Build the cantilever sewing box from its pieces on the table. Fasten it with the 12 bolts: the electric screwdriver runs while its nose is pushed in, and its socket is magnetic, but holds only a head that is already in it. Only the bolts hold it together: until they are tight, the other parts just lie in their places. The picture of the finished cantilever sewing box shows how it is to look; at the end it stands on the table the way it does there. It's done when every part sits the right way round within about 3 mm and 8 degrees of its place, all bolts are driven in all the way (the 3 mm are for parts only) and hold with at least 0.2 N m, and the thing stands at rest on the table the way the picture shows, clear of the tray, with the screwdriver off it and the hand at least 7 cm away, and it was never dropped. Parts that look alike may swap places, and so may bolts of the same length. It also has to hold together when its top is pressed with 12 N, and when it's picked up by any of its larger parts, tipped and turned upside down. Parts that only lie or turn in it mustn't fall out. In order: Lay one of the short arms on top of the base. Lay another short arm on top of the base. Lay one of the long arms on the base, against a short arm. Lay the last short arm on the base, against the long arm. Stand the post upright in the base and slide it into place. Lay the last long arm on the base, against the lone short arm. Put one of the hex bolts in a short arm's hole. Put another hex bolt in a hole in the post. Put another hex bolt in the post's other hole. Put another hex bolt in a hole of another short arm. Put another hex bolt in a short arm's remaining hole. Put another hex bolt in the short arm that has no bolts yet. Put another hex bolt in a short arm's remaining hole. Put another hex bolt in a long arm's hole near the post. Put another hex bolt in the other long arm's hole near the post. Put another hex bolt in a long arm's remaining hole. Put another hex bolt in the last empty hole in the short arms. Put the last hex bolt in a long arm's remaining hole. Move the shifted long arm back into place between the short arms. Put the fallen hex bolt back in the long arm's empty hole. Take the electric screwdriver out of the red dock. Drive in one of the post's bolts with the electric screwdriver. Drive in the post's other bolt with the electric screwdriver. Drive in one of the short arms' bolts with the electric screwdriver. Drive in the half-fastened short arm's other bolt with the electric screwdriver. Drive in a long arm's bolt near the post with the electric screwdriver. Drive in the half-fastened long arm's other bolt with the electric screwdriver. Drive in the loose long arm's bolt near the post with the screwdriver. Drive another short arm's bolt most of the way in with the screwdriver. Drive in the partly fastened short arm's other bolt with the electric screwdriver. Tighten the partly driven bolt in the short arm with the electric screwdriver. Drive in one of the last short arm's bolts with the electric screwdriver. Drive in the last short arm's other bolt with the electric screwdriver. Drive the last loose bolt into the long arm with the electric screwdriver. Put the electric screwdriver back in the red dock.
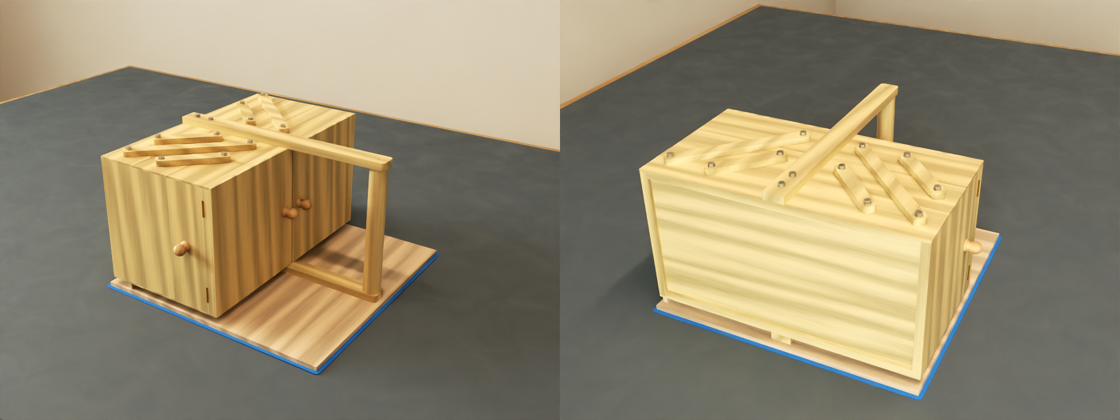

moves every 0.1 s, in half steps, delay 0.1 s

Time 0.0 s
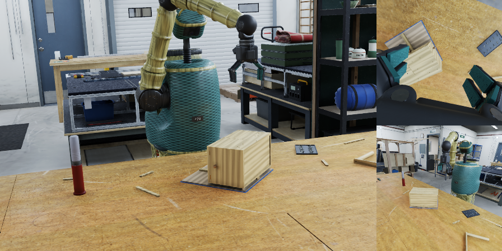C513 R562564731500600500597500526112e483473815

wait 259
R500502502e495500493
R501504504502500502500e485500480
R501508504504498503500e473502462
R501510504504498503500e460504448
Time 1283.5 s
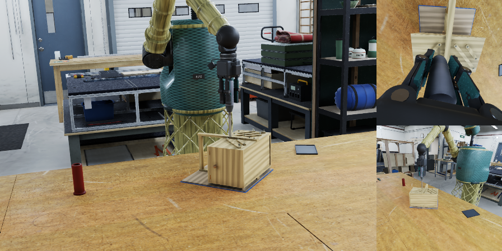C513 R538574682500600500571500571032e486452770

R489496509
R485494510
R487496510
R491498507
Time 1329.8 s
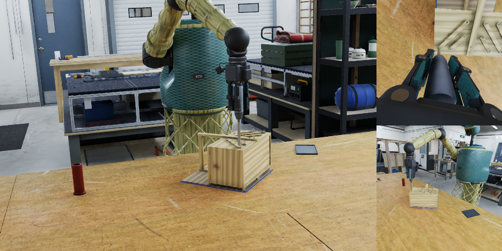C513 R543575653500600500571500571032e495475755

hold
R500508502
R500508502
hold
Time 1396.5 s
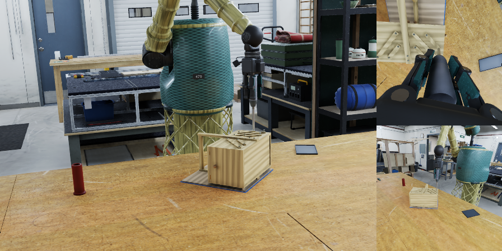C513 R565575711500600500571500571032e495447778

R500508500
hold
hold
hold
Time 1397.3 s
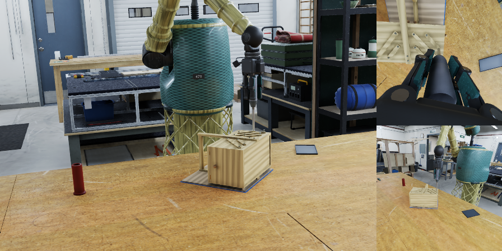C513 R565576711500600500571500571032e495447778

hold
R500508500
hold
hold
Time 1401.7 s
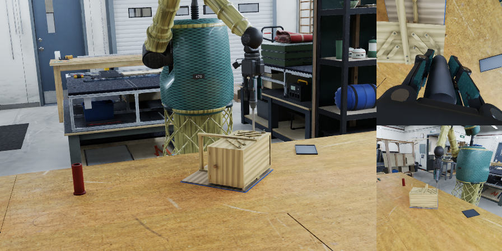C513 R565577711500600500571500571032e495447778

hold
hold
hold
hold
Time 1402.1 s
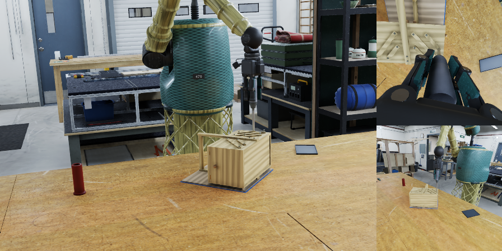C513 R565577711500600500571500571032e495447778

hold
hold
hold
hold
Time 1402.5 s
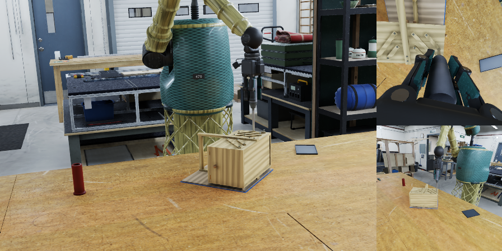C513 R565577711500600500571500571032e495447778

hold
hold
R500506500
R500500500
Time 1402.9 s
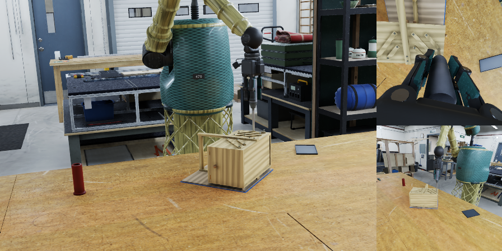C513 R565577711500600500571500571032e495447778

R500494500
R500488500
R494484499
R488480496
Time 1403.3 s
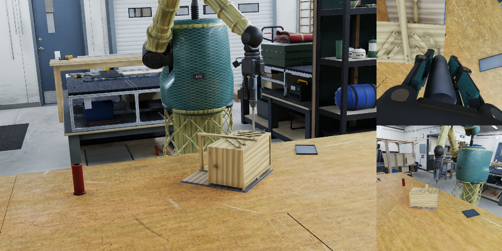C513 R565576711500600500571500571032e495447778

R477482491
R464492485
R456500480
R456502482
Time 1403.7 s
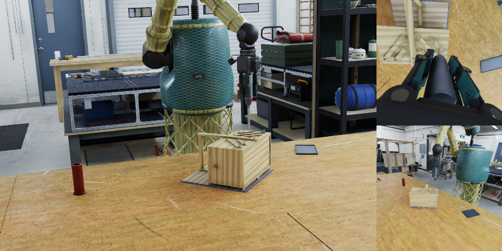C513 R559573708500600500571500571032e491445779

R461500487
R471498492
R482498496
hold
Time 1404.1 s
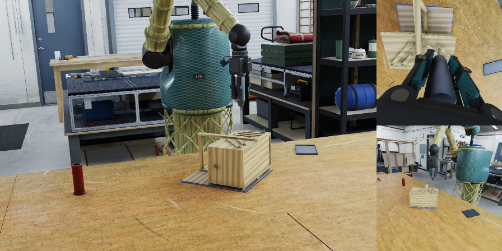C513 R551573705500600500571500571032e486445777

hold
hold
hold
hold
hold
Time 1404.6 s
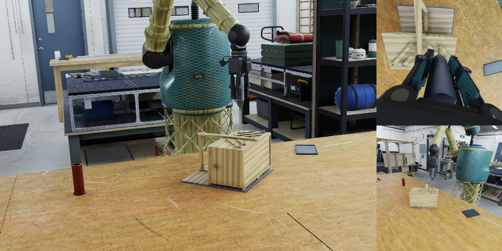C513 R551573705500600500571500571032e485445777

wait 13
R497498504
R495498507
R493500509
R493502509
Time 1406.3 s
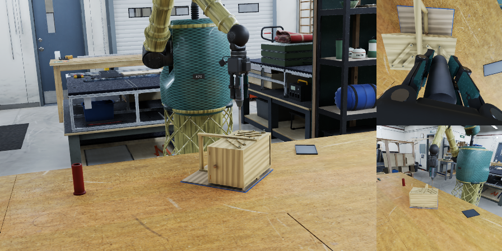C513 R550574706500600500571500571032e485444777

R495504507
hold
R500500502
hold
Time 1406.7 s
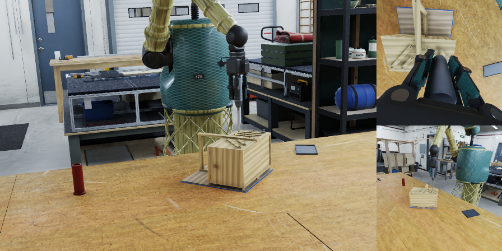C513 R549575707500600500571500571032e485444778

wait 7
R500498500
hold
R500500500
hold
R500500500
hold
R500500502
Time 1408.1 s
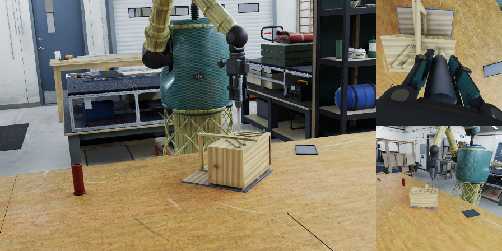C513 R549575707500600500571500571032e485444778

R500500502
R498500500
hold
R498500498
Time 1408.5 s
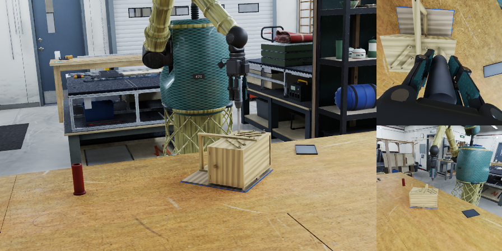C513 R549575707500600500571500571032e485444777

R502500498
hold
R504500501
hold
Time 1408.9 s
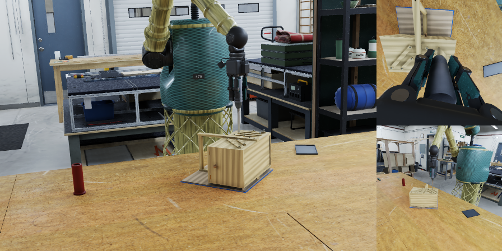C513 R549575707500600501571500571032e485444777

R502500502
R499500504
hold
R498500502
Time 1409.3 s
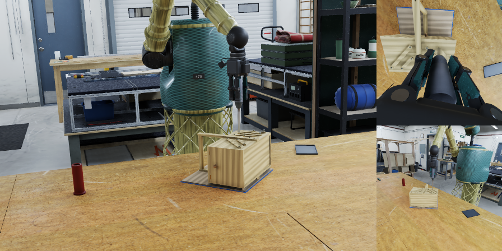C513 R549575707499600500571500571032e486444778

hold
R498502498
R500500498
hold
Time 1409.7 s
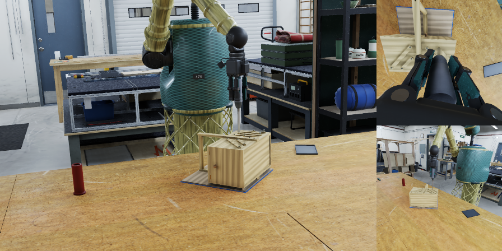C513 R549575707500600500571500571032e485444777

hold
hold
hold
hold
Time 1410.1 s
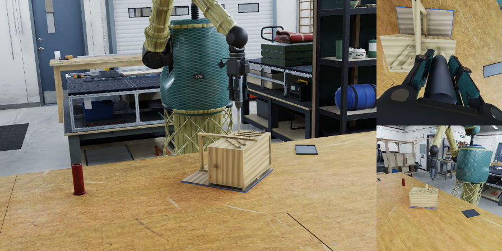C513 R549575707500600500571500571032e485444777

hold
hold
Re538492521
hold
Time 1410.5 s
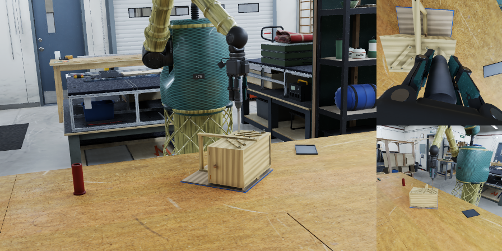C513 R549575707500600500571500571032e485444777

hold
hold
hold
R500502500
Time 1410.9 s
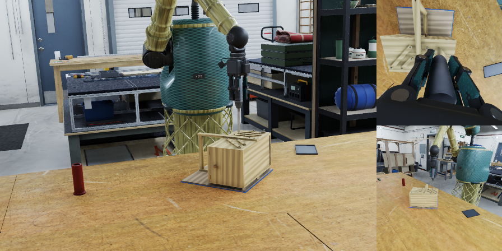C513 R549575707499600500571500571032e490443780

R502504502
R502506502
R500506500
hold
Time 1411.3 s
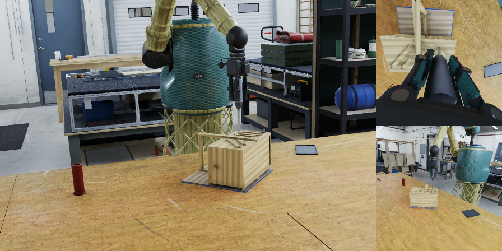C513 R549576707500600500571500571032e490443780

R500506500
R500506500
R500506500
R500506500
